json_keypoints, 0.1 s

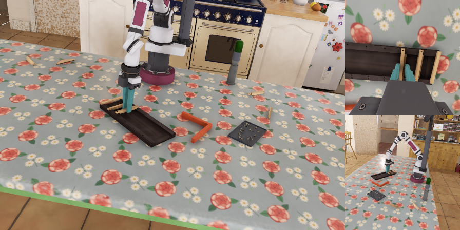R 382 -48 33, 3 -3 -100, -62 -78 1, 14. Camera 1395 191 644, -86 -6 -51, -13 98 12
{"arm": {"points": [378.6, -44.0, 153.2, 393.0, -34.4, 33.2, 371.8, -61.1, 33.4]}}

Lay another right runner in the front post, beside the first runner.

{"arm": {"points": [379.0, -44.3, 149.5, 392.6, -37.2, 29.6, 374.2, -60.4, 29.7]}}
